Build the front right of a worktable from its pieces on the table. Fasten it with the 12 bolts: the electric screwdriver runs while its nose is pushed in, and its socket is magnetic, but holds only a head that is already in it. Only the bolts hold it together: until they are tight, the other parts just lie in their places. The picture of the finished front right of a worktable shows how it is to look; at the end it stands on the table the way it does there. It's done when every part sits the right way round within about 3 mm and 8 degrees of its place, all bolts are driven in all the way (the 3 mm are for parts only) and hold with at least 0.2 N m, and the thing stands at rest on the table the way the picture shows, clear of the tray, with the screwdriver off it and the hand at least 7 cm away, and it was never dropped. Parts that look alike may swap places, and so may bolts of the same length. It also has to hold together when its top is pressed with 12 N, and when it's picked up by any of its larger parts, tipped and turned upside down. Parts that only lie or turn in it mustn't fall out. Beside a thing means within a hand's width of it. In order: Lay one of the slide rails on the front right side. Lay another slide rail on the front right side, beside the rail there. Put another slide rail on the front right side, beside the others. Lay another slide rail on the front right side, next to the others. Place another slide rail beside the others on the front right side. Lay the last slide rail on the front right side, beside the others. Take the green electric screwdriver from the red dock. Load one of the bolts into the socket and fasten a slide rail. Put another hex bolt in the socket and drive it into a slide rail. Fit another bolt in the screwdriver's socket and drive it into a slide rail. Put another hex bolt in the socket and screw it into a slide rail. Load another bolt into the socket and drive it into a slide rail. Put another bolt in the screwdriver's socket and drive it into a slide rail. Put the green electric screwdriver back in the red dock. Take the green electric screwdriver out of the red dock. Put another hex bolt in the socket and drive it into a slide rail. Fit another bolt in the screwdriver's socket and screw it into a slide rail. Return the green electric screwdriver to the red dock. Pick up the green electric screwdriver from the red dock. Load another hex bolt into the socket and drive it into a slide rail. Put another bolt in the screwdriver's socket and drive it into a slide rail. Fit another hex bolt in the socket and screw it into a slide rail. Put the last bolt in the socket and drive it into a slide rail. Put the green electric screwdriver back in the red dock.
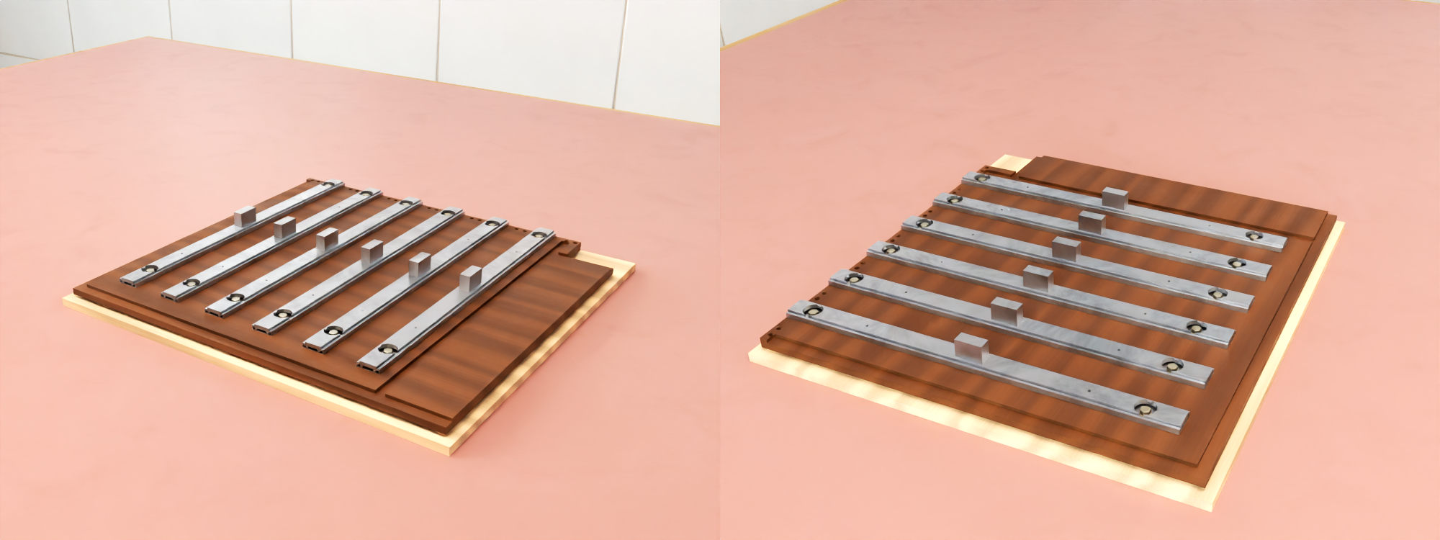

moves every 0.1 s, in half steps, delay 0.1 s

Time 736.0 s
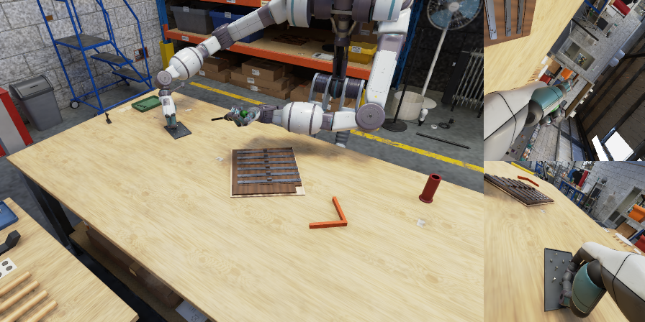C537 R405711605507600500510499400000t524550633i528564634m509555584e472623704 L488639528448417478539454580000t585384598i531441599m507447592e630665536

R500488500
hold
hold
hold
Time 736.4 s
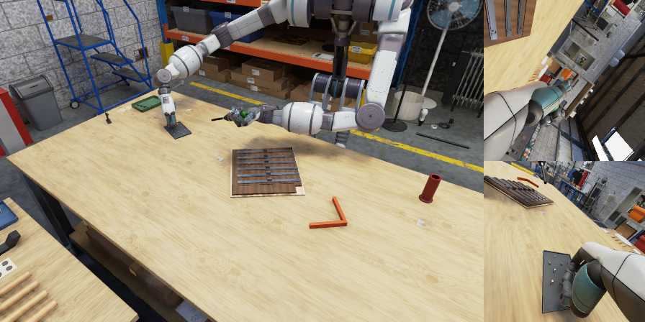C537 R405709605507600500510499400000t524550633i528564634m509555584e471622704 L488639528448417478539454580000t585384598i531441599m507447592e630665536

R500498500
hold
hold
hold
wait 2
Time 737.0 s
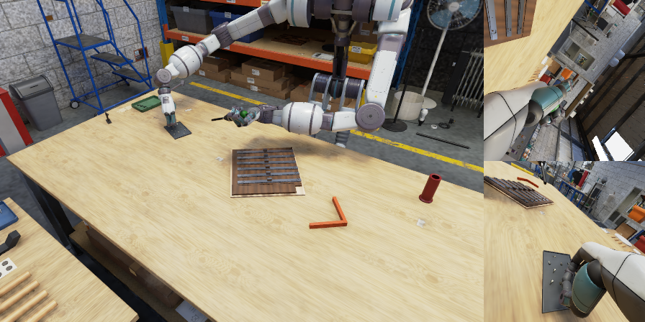C537 R405709605507600500510499400000t524550633i528564634m509555584e471622704 L488639528448417478539454580000t585384598i531441599m507447592e630665536

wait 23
R500500500
R500506500
R500510500
R500512500
R500508500
